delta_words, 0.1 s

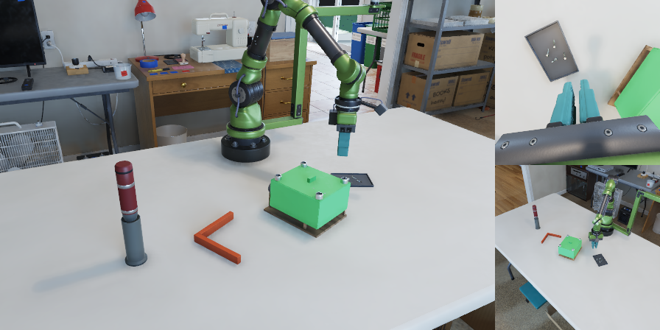R 273 463 1044, 1 100 0, -20 0 -98, 12. Camera 581, 0 44 90, 100 -1 0

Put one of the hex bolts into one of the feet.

R right 31 down 31 away 19 cw 5 tipleft 1
